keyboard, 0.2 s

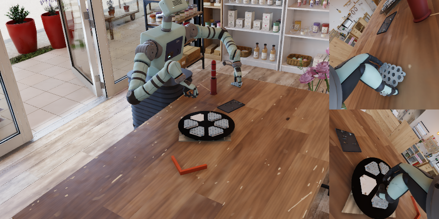R 89 861 1684, 0 100 0, 90 0 -44, 5, tips 15 27 90, 15 52 92, 6 36 62. L 435 996 2122, 0 100 0, -18 0 98, 48, tips 13 2 104, 13 -81 105, 5 -37 57. Base. Camera 1007, -3 48 88, 100 7 0

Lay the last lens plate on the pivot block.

L> d1 f1 s18 e2 x15
